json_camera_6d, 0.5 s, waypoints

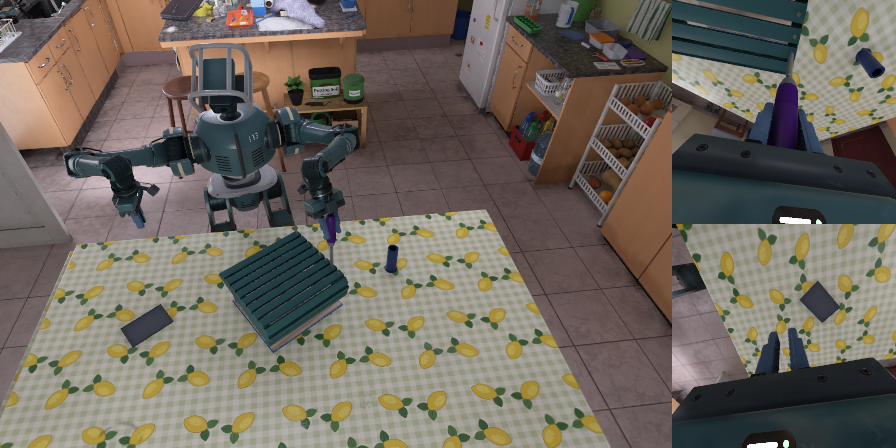R -607 -6 1361, 2 72 69, 15 68 -71, 14. L -11 24 1326, 23 88 42, 81 -41 41, 31. Base. Camera 1283, -2 -72 -70
{"right": {"position": [-0.607, -0.006, 1.361], "rotation": [0.988, -0.118, 0.095, 0.150, 0.683, -0.714], "gripper": 0.014}, "left": {"position": [-0.011, 0.024, 1.326], "rotation": [-0.538, -0.249, 0.805, 0.811, -0.414, 0.414], "gripper": 0.031}, "base": [0.000, 0.000, 0.000]}

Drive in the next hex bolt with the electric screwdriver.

{"right": {"position": [-0.607, -0.006, 1.361], "rotation": [0.988, -0.118, 0.095, 0.151, 0.683, -0.714], "gripper": 0.014}, "left": {"position": [-0.011, 0.030, 1.328], "rotation": [-0.535, -0.247, 0.808, 0.811, -0.420, 0.408], "gripper": 0.001}, "base": [0.000, 0.000, 0.000]}
